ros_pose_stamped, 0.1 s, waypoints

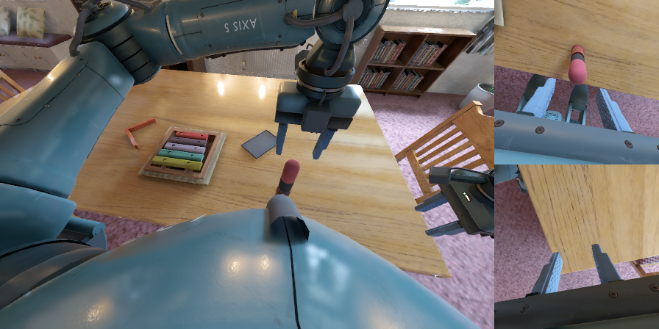R 299 -369 133, 0 0 -100, 100 0 0, 46. L 338 -47 262, -6 0 -100, 1 -100 0, 62. Base. Camera 102 13 506, 59 11 -80, 18 -98 0
right_pose: {position: {x: 0.2990, y: -0.3693, z: 0.1334}, orientation: {x: -0.708, y: -0.706, z: -0.001, w: 0.000}}
right_gripper: {position: 0.0456}
left_pose: {position: {x: 0.3385, y: -0.0474, z: 0.2622}, orientation: {x: 1.000, y: 0.005, z: -0.029, w: 0.002}}
left_gripper: {position: 0.0623}
base: {forward: 0.0000, left: 0.0000, turn_left: 0.000}

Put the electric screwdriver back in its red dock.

finished: true
